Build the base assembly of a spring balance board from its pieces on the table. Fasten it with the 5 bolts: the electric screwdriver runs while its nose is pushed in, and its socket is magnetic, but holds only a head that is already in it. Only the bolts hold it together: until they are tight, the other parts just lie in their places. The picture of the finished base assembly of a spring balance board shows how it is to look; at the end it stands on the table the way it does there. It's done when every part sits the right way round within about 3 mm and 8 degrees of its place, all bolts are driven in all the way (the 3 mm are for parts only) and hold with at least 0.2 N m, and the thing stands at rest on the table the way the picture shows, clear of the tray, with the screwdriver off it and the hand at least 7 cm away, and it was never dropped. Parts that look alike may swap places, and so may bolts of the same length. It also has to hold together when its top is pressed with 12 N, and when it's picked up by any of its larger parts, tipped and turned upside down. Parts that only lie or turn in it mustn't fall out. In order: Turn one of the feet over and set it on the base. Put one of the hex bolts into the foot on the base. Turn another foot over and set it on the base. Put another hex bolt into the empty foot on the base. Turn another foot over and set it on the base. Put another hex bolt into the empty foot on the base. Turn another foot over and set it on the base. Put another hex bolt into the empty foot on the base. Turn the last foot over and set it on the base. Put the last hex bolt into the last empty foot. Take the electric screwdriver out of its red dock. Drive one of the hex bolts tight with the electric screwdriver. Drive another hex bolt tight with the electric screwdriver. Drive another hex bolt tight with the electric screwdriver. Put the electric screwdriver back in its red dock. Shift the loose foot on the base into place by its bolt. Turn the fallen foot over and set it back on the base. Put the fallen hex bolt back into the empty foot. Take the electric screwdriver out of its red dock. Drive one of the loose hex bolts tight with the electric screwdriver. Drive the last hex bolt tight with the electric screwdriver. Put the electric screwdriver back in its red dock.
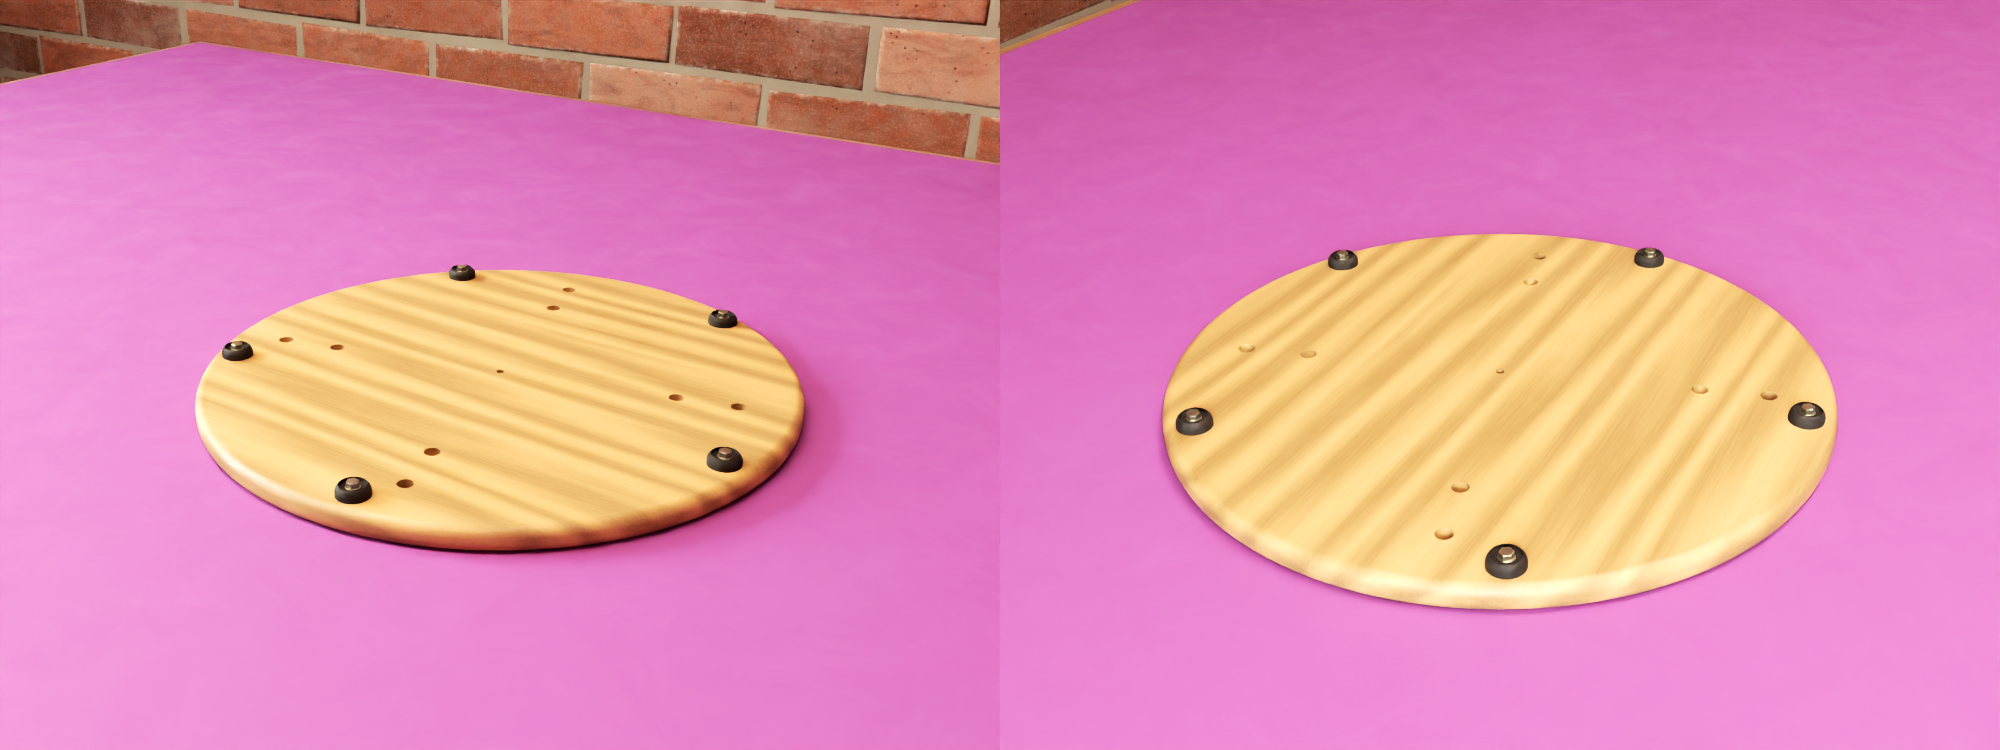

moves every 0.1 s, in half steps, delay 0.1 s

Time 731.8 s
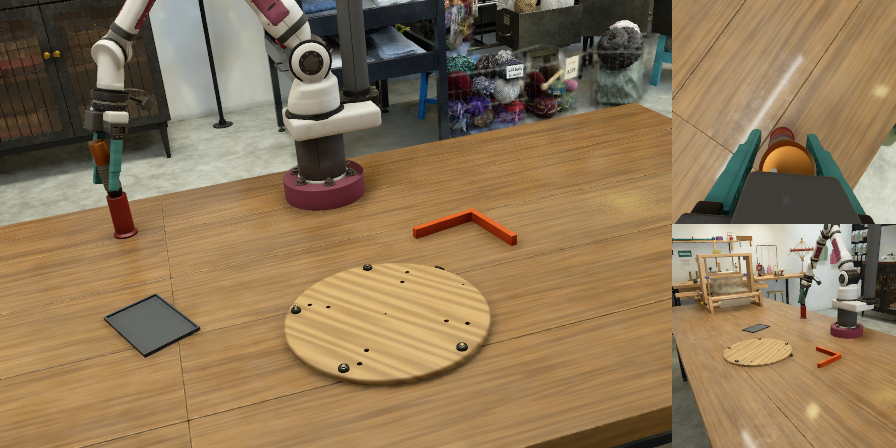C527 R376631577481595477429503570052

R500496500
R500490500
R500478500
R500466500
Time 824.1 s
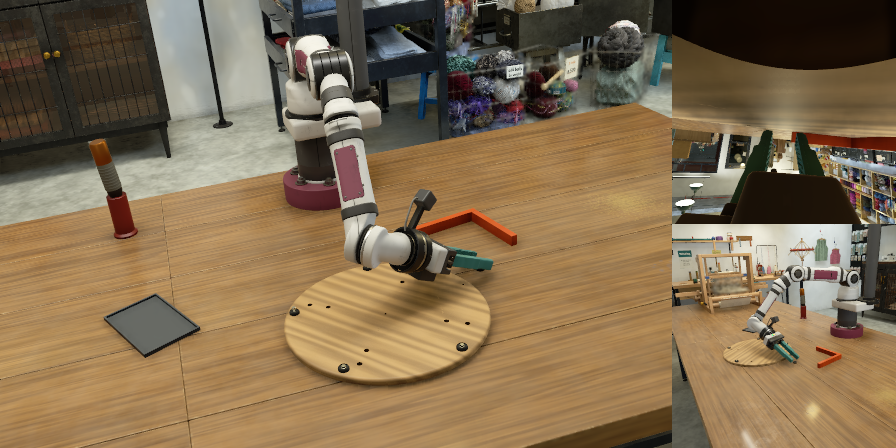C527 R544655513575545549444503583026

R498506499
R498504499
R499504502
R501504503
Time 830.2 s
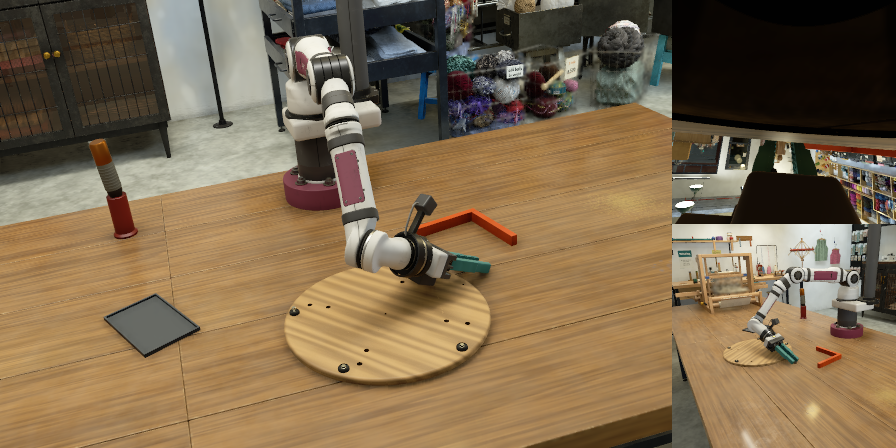C527 R544656513575545549444502583015

R500498500
R500492500499500502500
R500486500499498508500
R499486497494494521500
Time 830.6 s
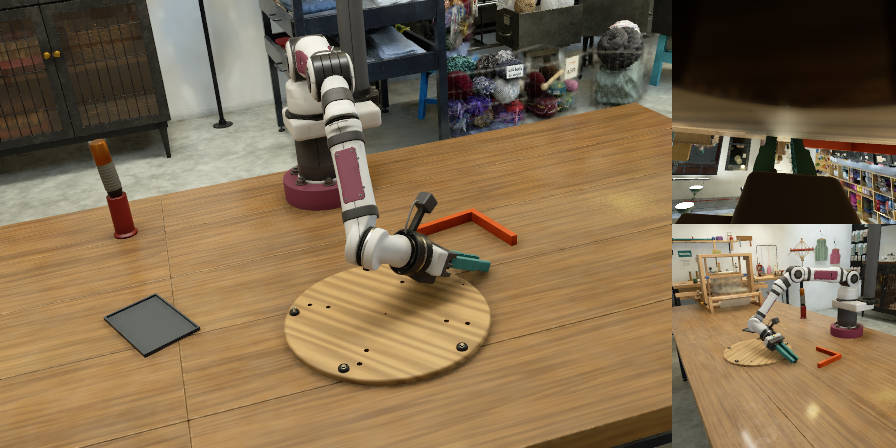C527 R544655513573548549444501583015

R498492493489490534500
R499500485482488547500
R501504475473486554500
R506502468465486557500
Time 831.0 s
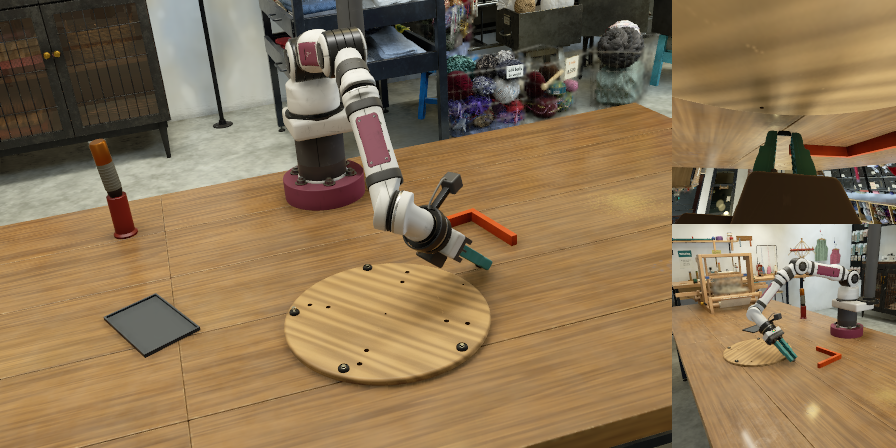C527 R545654511554570548439494579015

R508498467460488555500
R510496469456486554500
R507494475454486553500
R502492479450486552500
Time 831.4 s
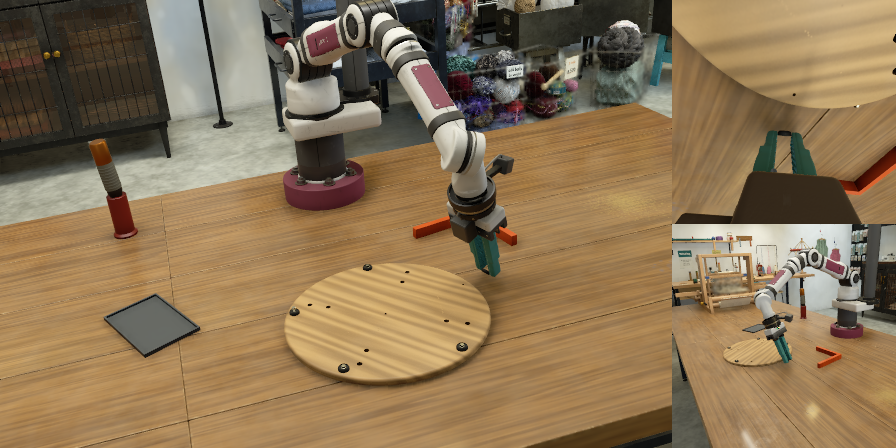C527 R547654505511597522434490575015

R496492481449486549500
R499494480453488540500
R502496477459492529500
R505500481466494521500
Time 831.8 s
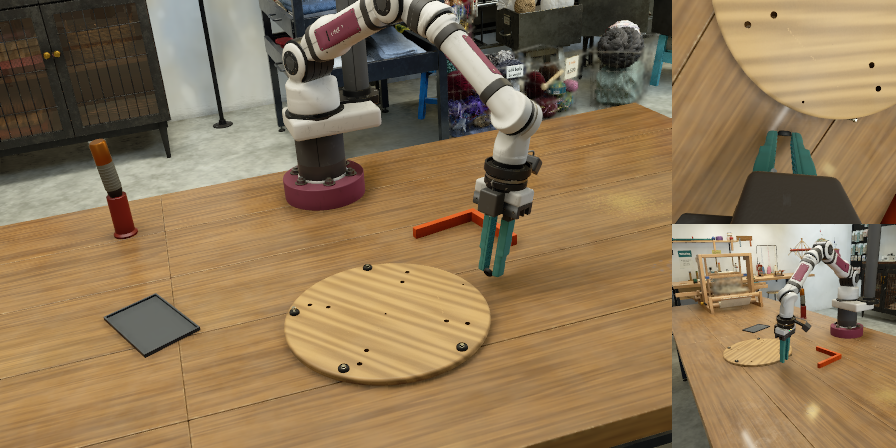C527 R547653502484598492431495572015

R508504486473496513500
R506510490483496506500
R502512494490498503500
R501508498
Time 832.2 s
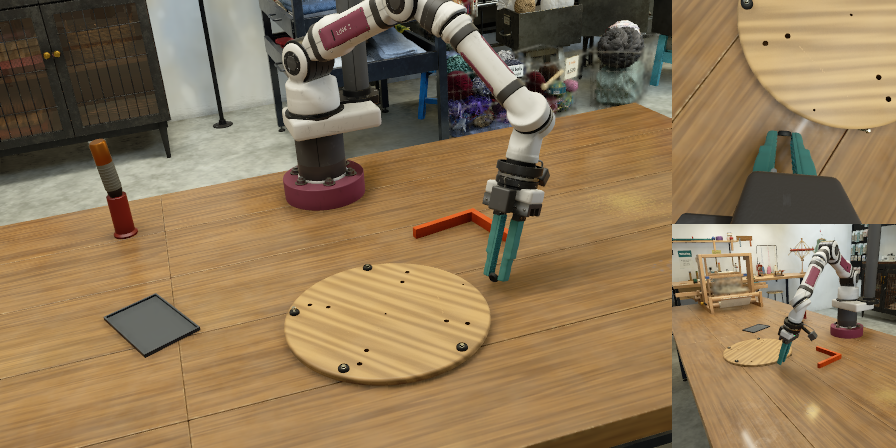C527 R549654499476594475429501570015

hold
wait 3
R500502500
R500506500
R500508500
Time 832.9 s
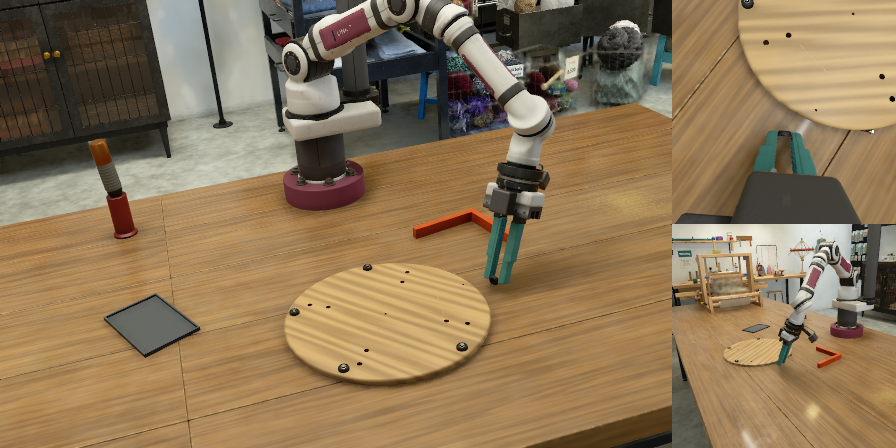C527 R549655499476593474429501570015

R500510500
R502510501
hold
R499504502
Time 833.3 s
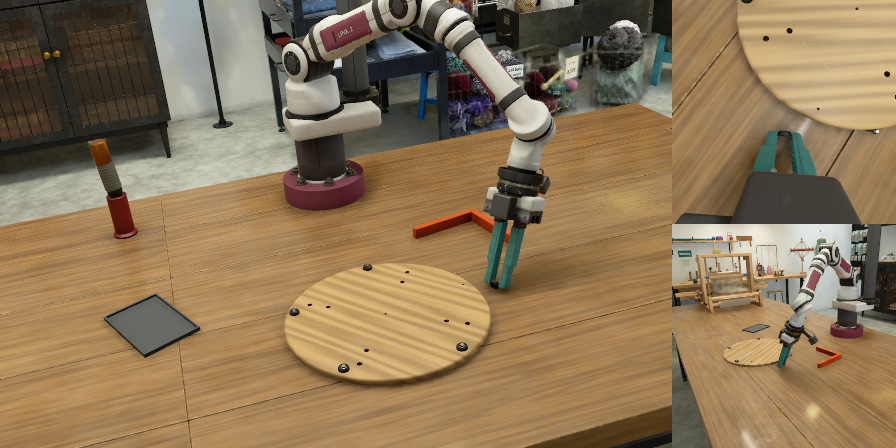C527 R549657499476593474429501570015

R497506501
hold
R497508501
hold
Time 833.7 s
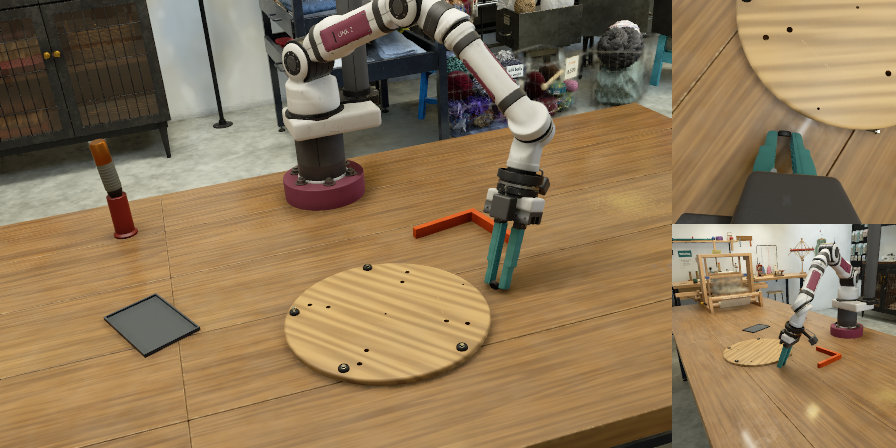C527 R549657499476593473429502570015

R499510502
R499510502
R500500500500500500500
hold
hold
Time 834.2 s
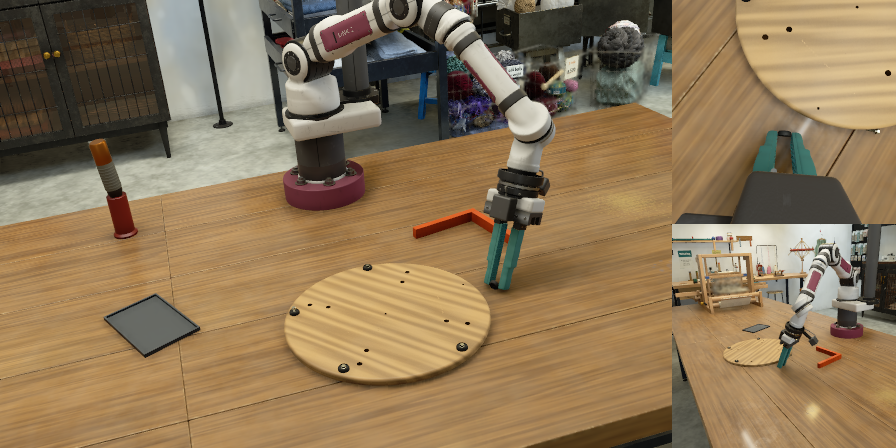C527 R549657499476593473429502570015

hold
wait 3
R500500500503500499500
R501500503507500494500
R505500504510500491500
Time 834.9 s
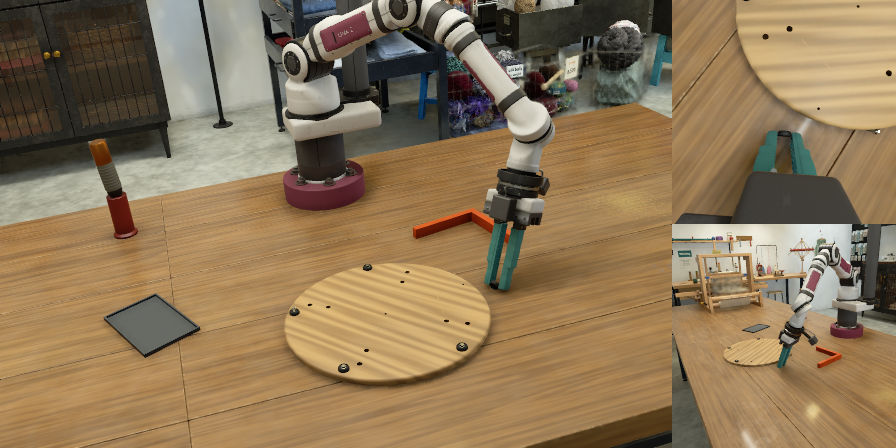C527 R549657499478594475429501570015

R505502504511500487500
R505502504515500484500
R504502506517500483500
R505504504517500483497
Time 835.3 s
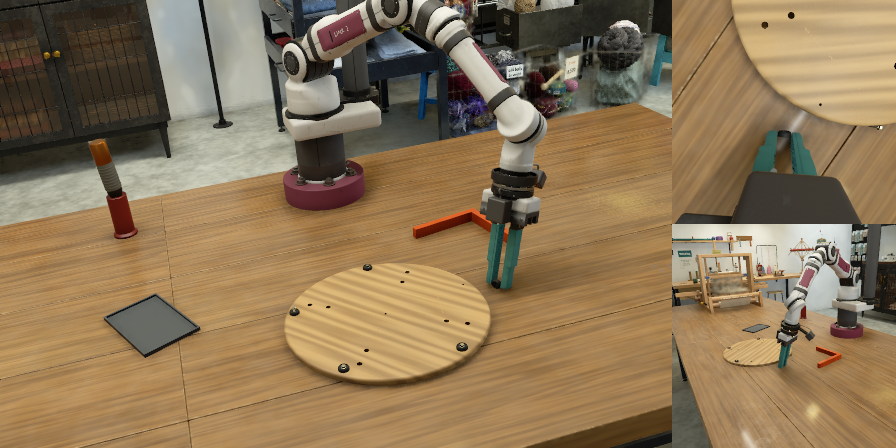C527 R550657500486598484429502570016

R505504504517500483500
R503504503515500484500
R503506503514500486500
R503506503513500488500
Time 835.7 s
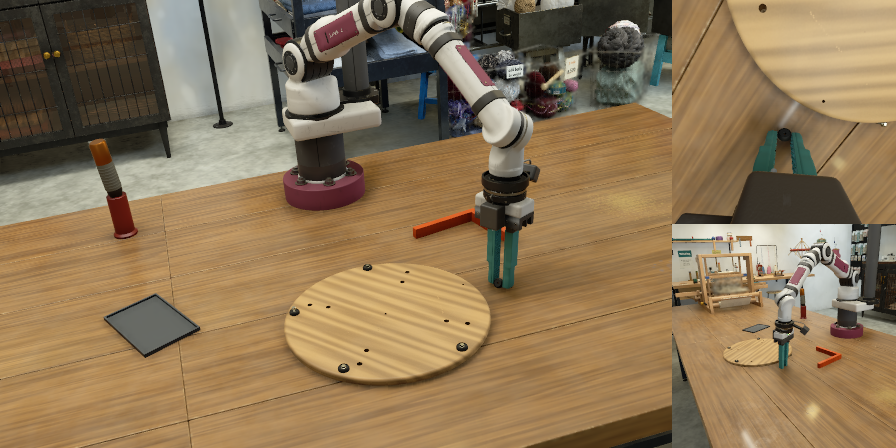C527 R551657500499600495429502570015

hold
R502504501501500498509
hold
R502502501
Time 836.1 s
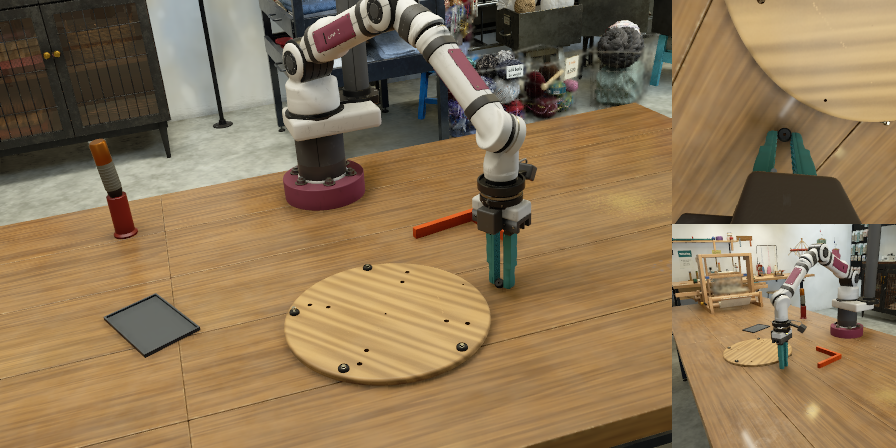C527 R551658501503600500429502571015

hold
hold
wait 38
R498500499
R497500497
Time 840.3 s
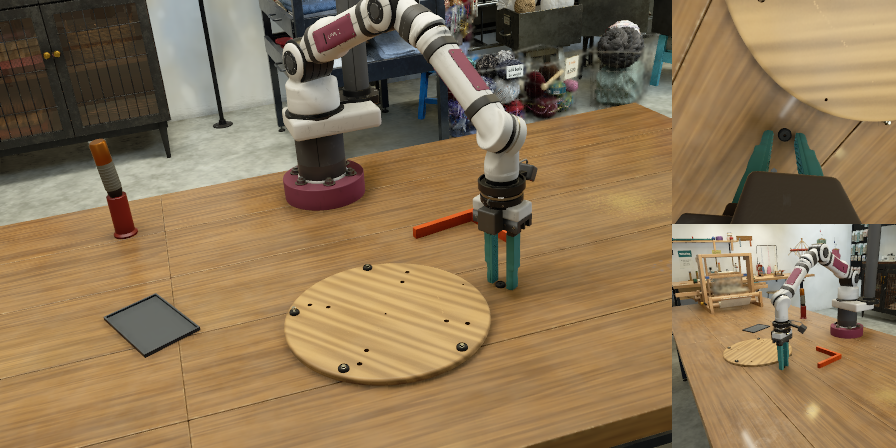C527 R551658501503600500429502571024

R495500496
R495500496500500500489
hold
hold
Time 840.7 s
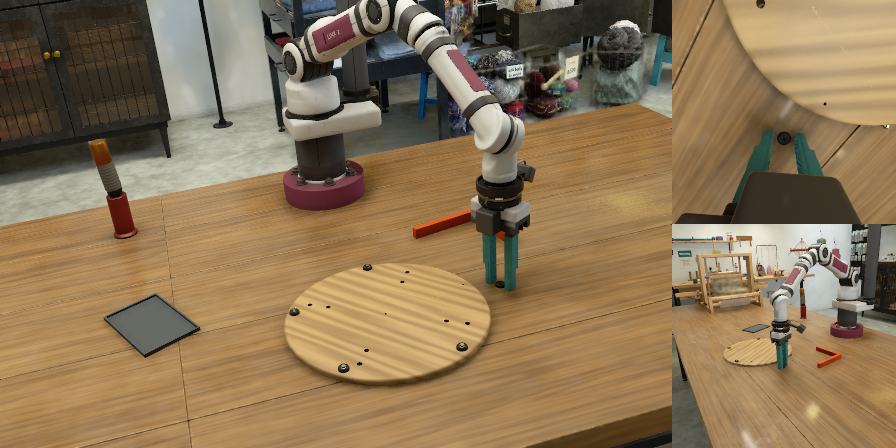C527 R550658500503600500429502571024

hold
R500500500500500500497
hold
R500498500
R500492500
R496484500
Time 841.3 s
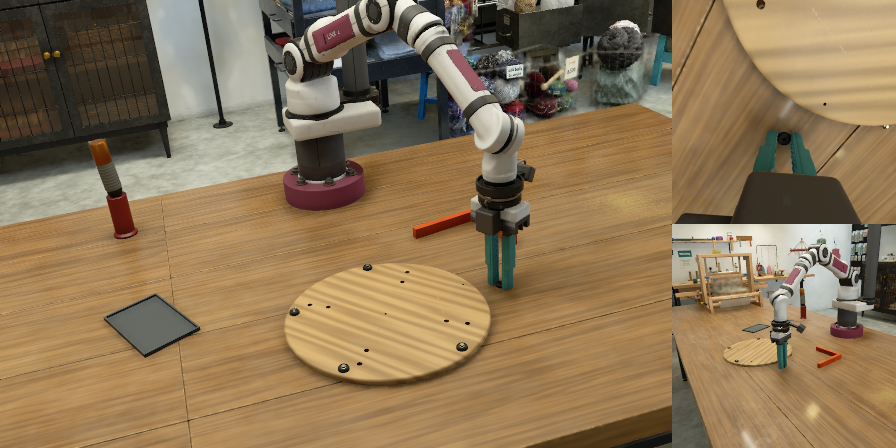C527 R550657500503600500429502571015

R480478497
R464476493502500501500
R452478492
R445480492500500500500
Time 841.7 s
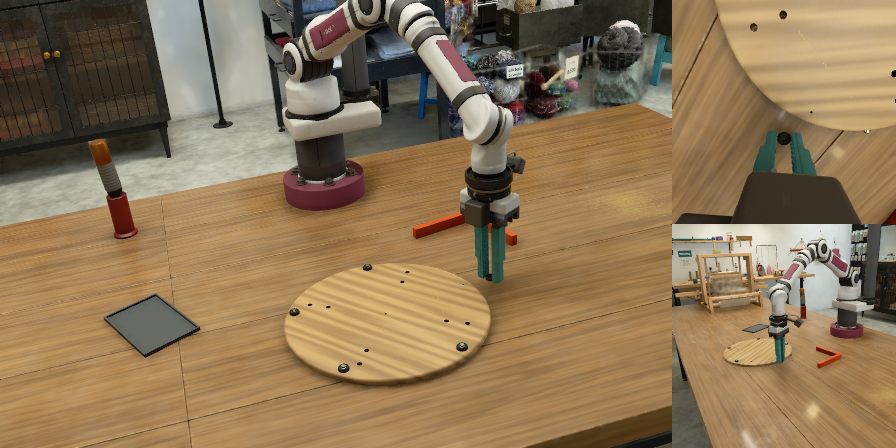C527 R545653499503600500429502571015

R448484491
R457490490
R471500493
R484508498
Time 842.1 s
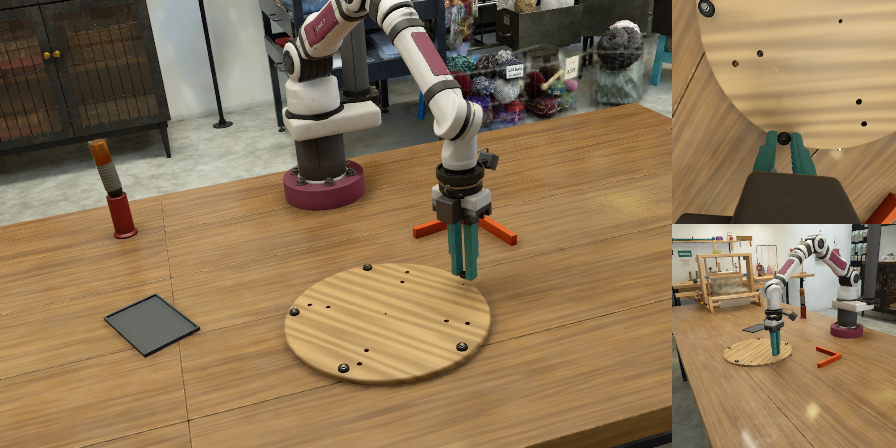C527 R535650497504600500429503571015

R494508500
hold
hold
hold
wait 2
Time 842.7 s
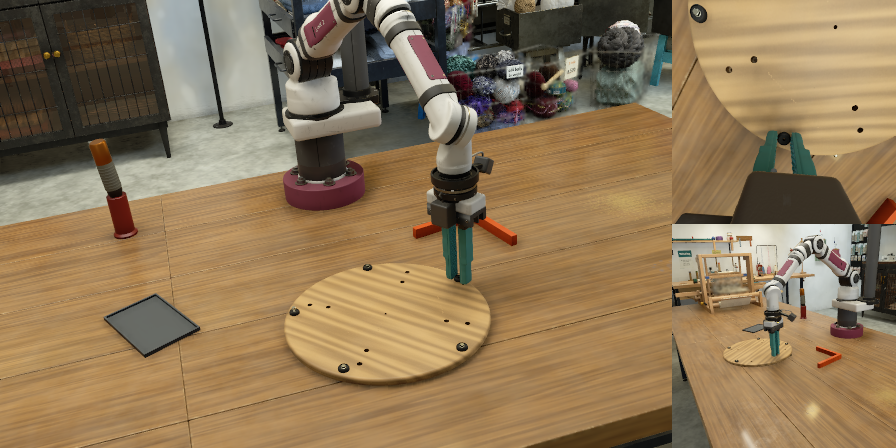C527 R534651497503600500429502571015

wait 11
R502504501
R503508503
R504510506
R504508506
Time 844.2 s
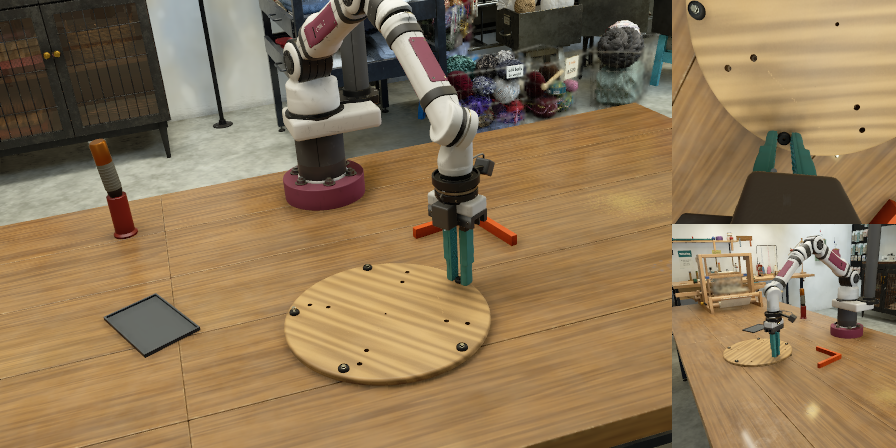C527 R534653497503600500429502571015

R504508506
R506506507
R505506504
hold
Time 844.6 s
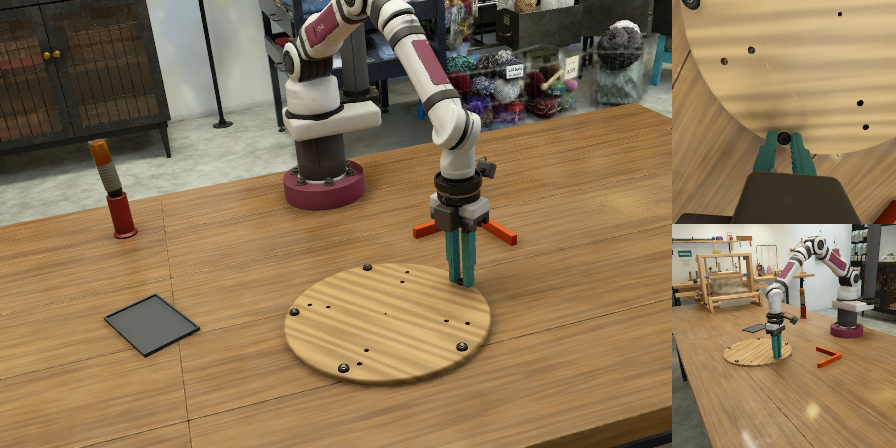C527 R535654498503600500429502571015

R500504500
R500504500
R500504500
R499506502
R499508502
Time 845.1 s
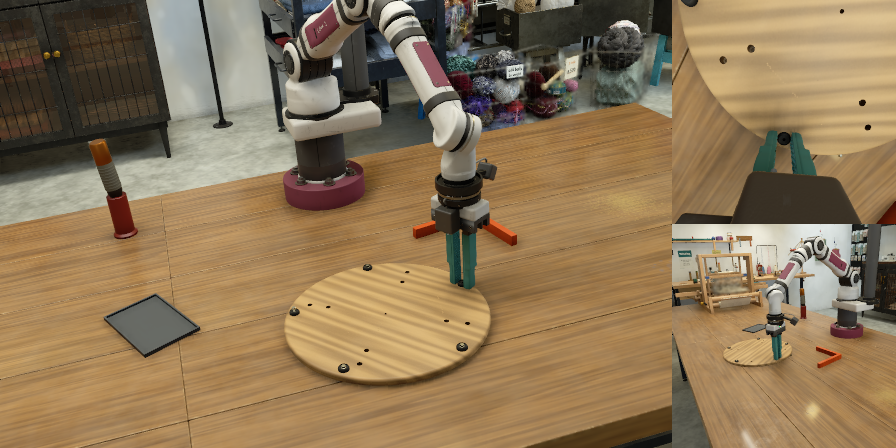C527 R535655498503600500429502571015

R500500500
hold
hold
hold
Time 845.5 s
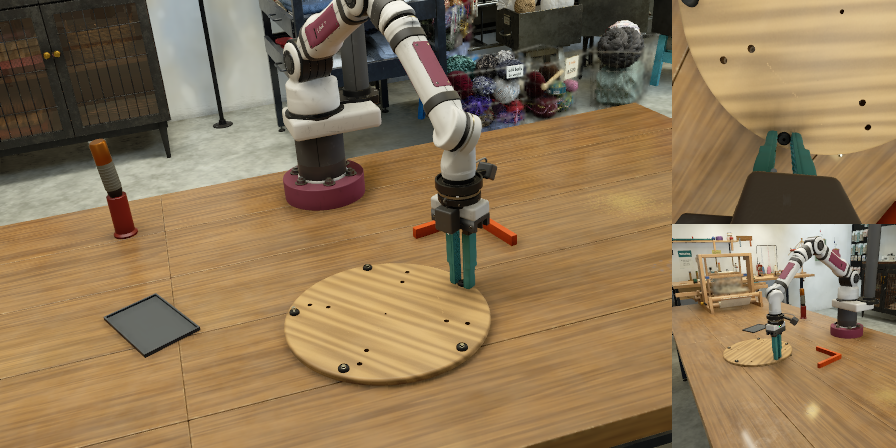C527 R535655498503600500429502571015

hold
hold
hold
hold
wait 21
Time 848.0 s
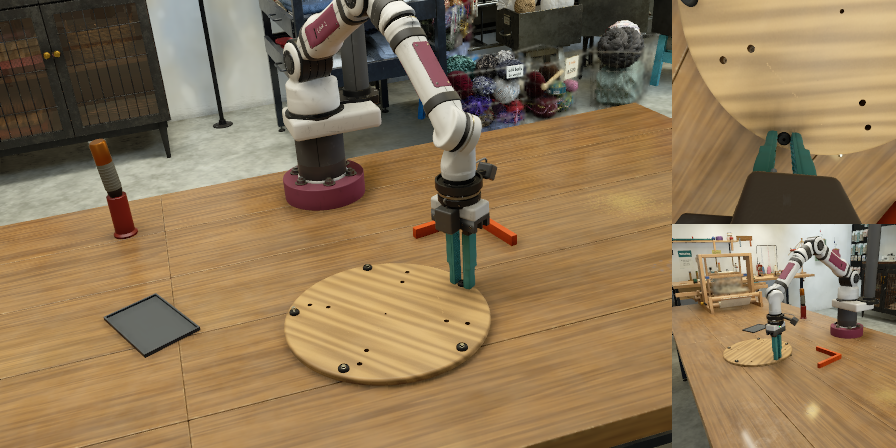C527 R535655498503600500429502571015

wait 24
R499500502500500500509
hold
R500500500
hold
hold
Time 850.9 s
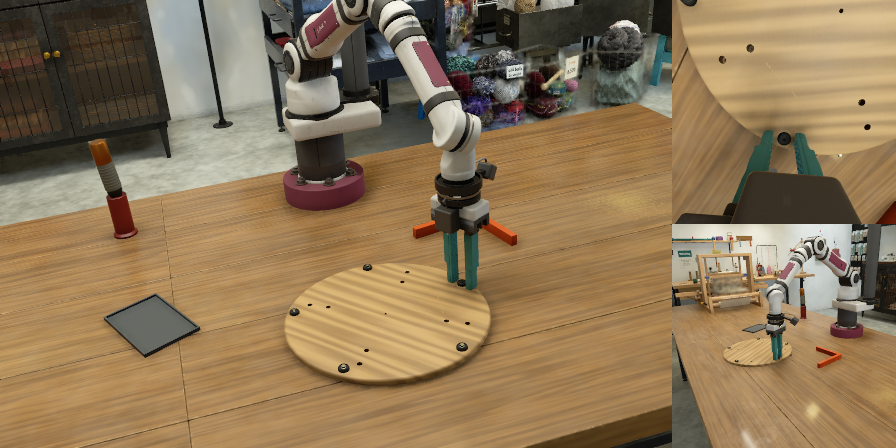C527 R535655499503600500429502571024

hold
R500496500
R500486500
R497476507500498500504
R493470523501492498500
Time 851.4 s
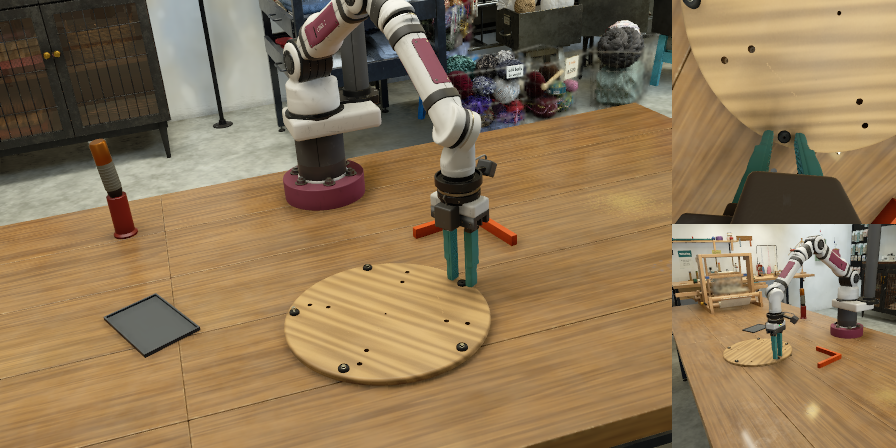C527 R535653499503600500429502571024

R486476542503484499500
R475488559503476499500
R471502564503474499500
R474512556504478500500
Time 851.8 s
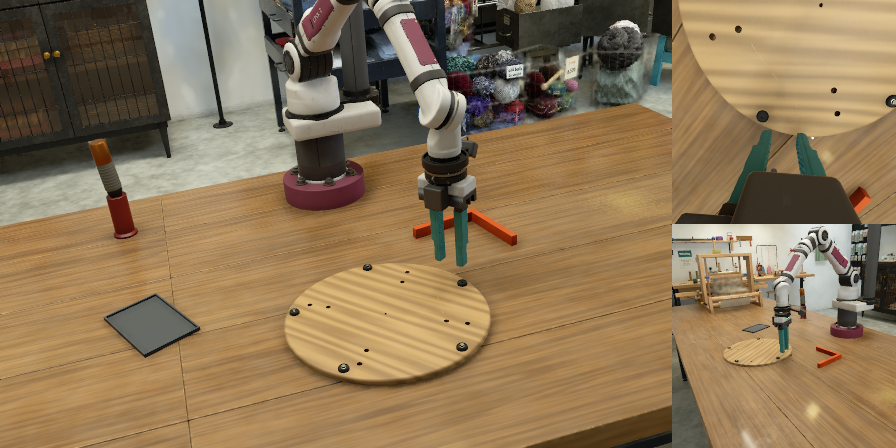C527 R531649509505600500421503561028

R480518541504486500500
R487520523
R495518509502498501500
R499508502502498501500
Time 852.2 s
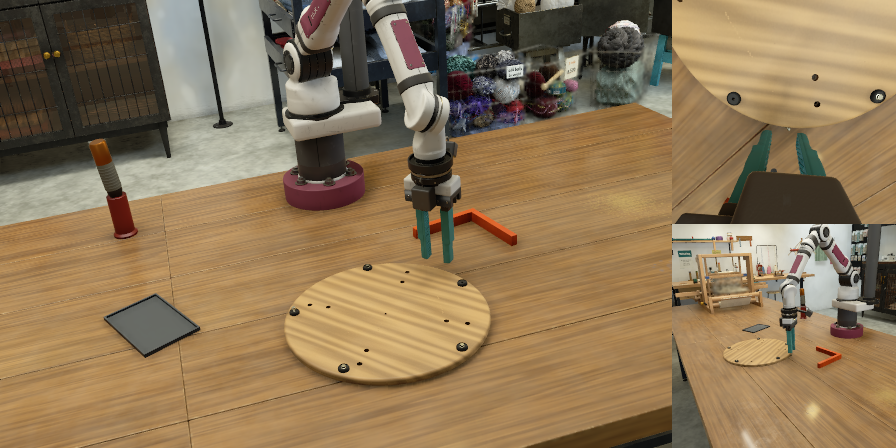C527 R527653516505600502416503554028

hold
R500500500
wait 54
R500502500500502500500
R502504501497504501500
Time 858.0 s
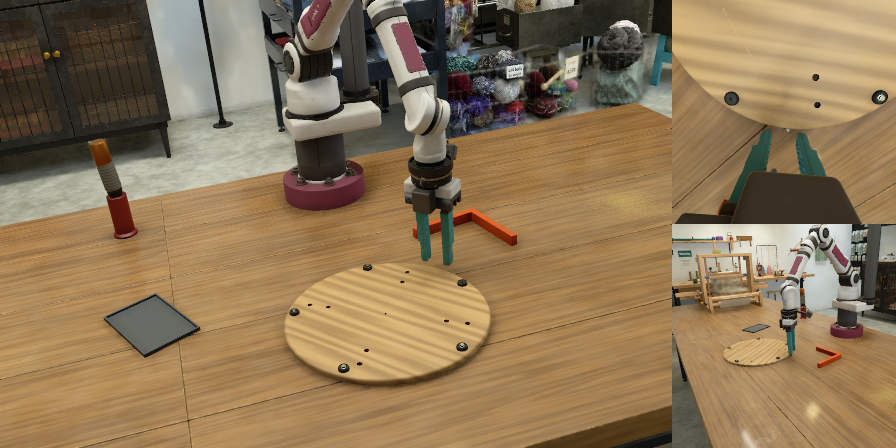C527 R527653516505600503415502553028

R503506503497506503500
R502508505497508503500
R503510503497508501500
R501512503
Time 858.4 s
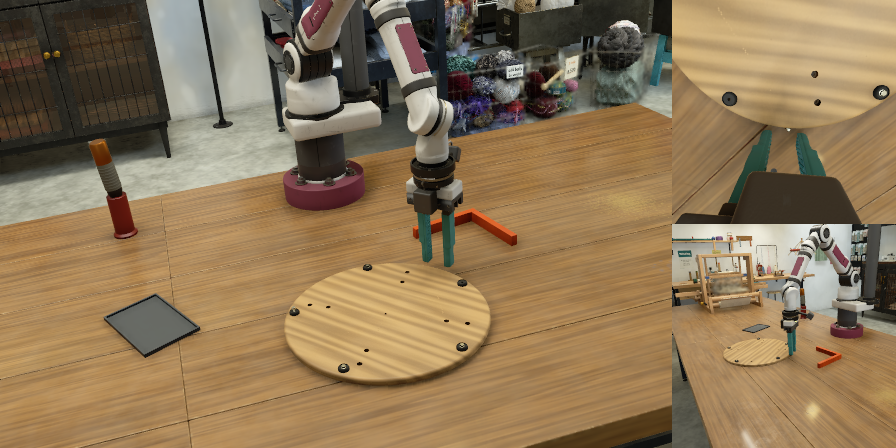C527 R528654516503600501418502557028

R499512502
R500510500
hold
R502502501
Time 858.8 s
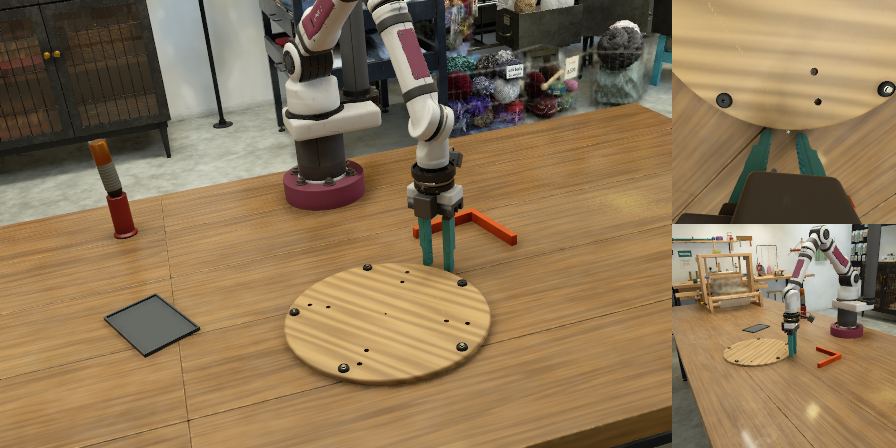C527 R528657517503600500419502558028

R500502500
R499500497
R498500495
R496500494
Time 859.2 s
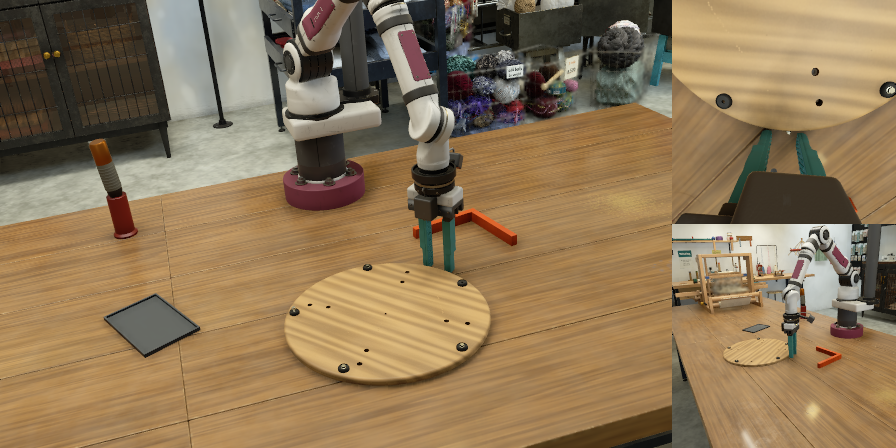C527 R528657517503600500419502558028

R494500493
R493500491
R491500490
R492500488
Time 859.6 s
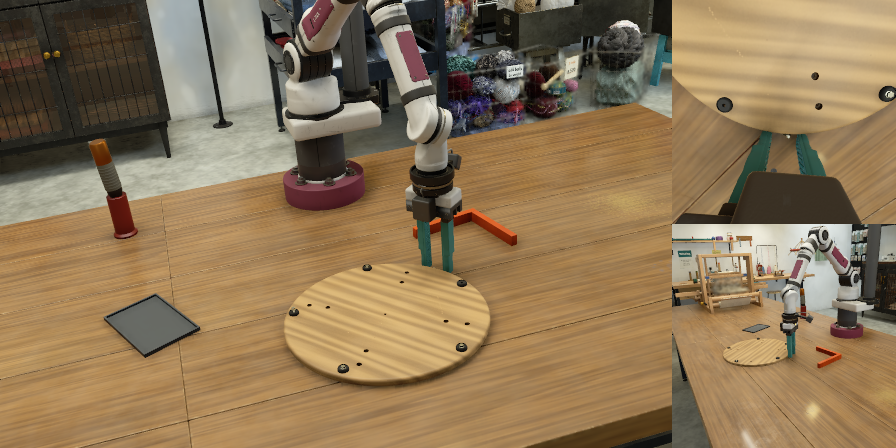C527 R527657515504600501419502558028

R492500488
R492500488
R492502488
R494502489
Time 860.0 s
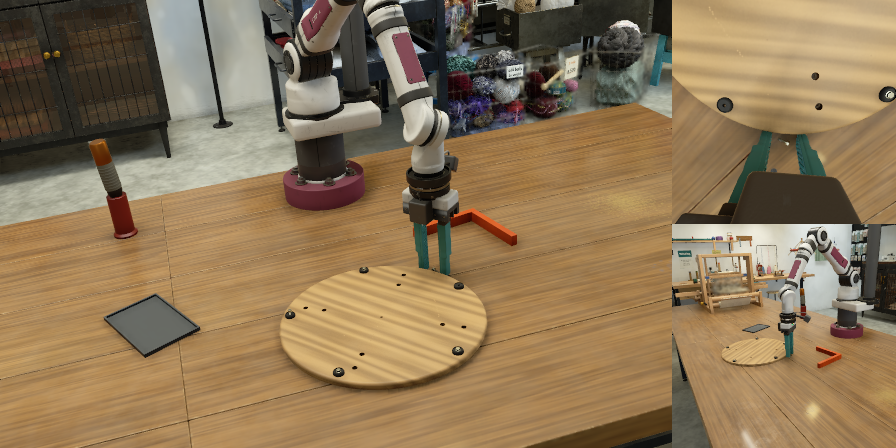C527 R526657514504600501419502558028

R495502492
R494500493
hold
hold
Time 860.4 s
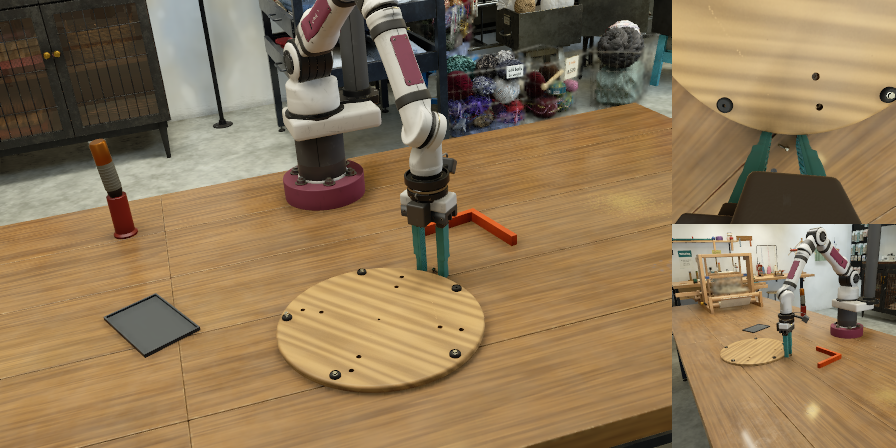C527 R525657512503600501419502558028

hold
R500498496
R499494497
R500488500
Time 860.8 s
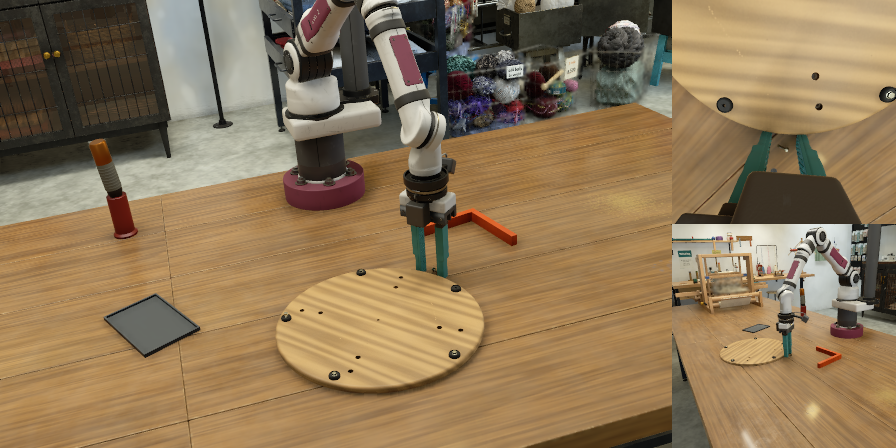C527 R525657512503600501419502558028

R502482501
R501480503
R501482503
R502488501
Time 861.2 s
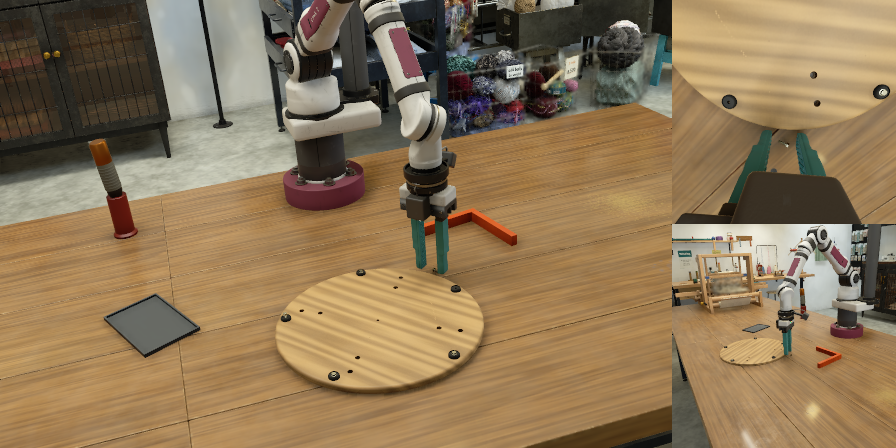C527 R525654512503600500419502558028

R500494500
hold
hold
hold
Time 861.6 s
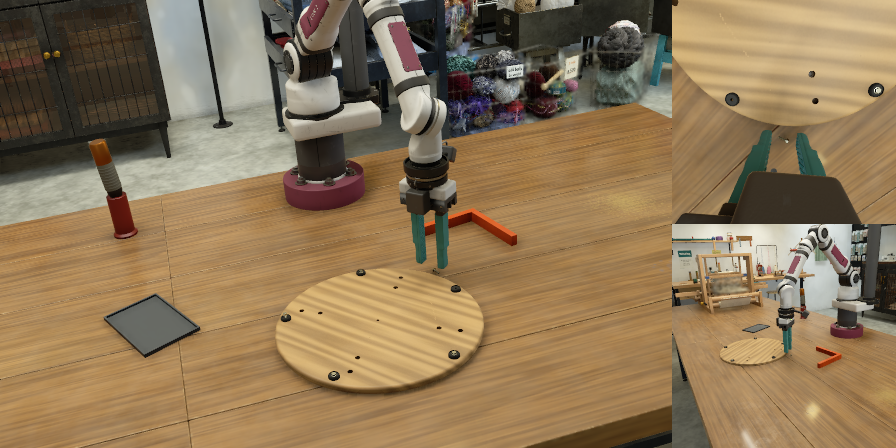C527 R525652512503600500419502558028

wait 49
R500500500499500502492
R500498500500496500500
R501498503498490499500
R500498504498478499500
R500498504498466499500
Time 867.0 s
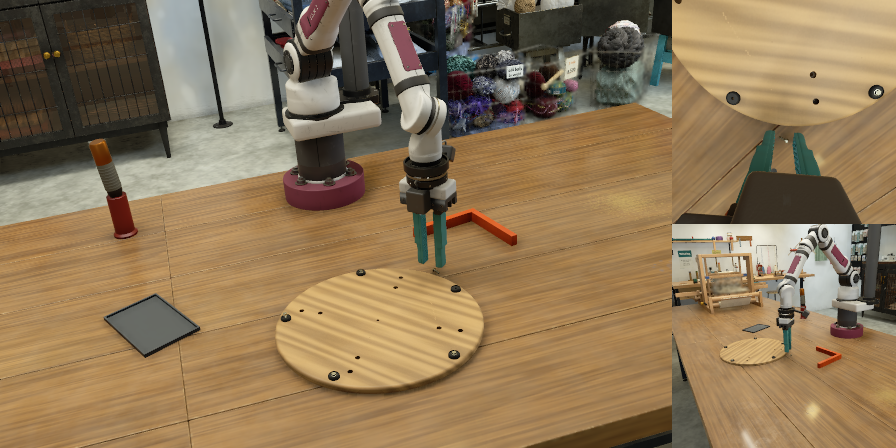C527 R525652512503600500417503555020

R500500504496454499500
R500504504496444499500
R500506506496436499500
R499504508494432498500
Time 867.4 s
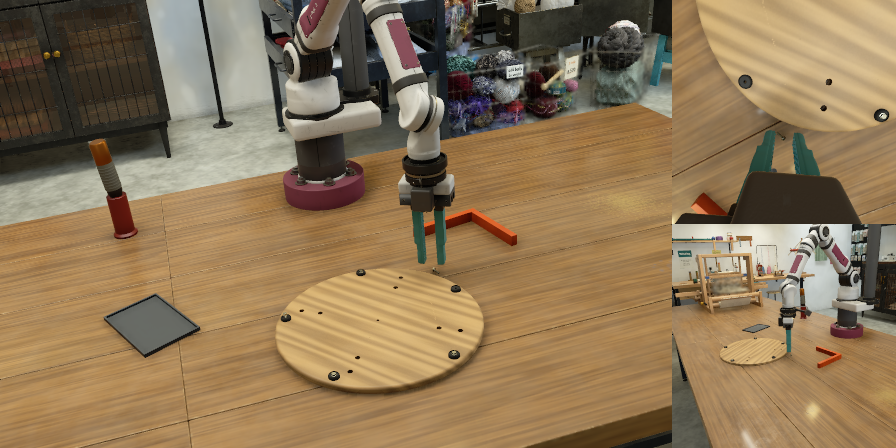C527 R525652514504600498403505525020

R501502509494432500500
R502502507494432500500
R500502506494436500500
R500502506494444500500
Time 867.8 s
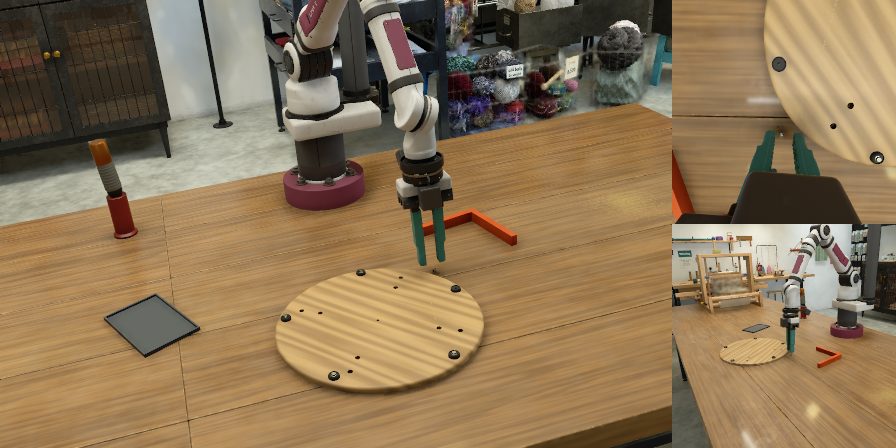C527 R525653516507600496403505475020

R500500504495454502500
R500500504495462502500
R499502504497474501500
R499504502498484499500
